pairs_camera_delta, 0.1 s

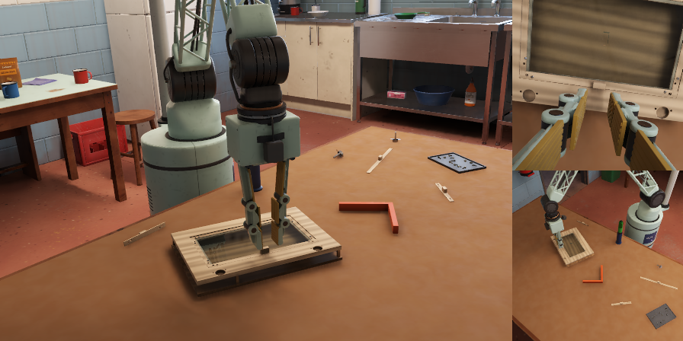R 21 125 1059, 5 93 36, 93 -17 32, 30. Base. Camera 574, -5 -94 -35

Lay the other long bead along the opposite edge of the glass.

position x=+3 y=-15 z=+2 rotation rx=+0.0 ry=-0.5 rz=-0.2 grip=+5 | base forward=+0 left=+0 turn_left=+0.0
